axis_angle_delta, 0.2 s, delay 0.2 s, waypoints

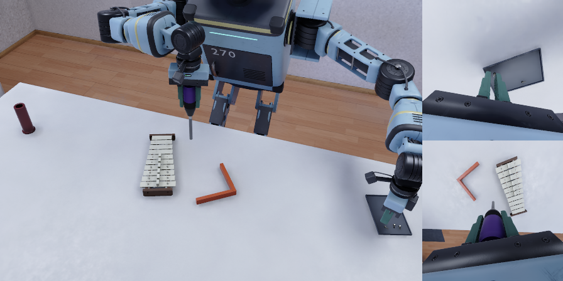R 495 -35 267, 5 0 -100, 27 -96 1, 37. L 555 585 54, 0 -4 -100, -96 27 -1, 10. Base. Camera 1372 341 965, -70 -25 -67, -33 94 0

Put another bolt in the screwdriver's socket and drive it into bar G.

right position: 0.0 0.0 0.2; rotation: 0.31 0.86 -0.41 0.6; gripper: 0.1
left position: -0.2 1.8 -2.4; rotation: 0.97 -0.12 -0.22 2.3
base: 0.0 0.1 0.0
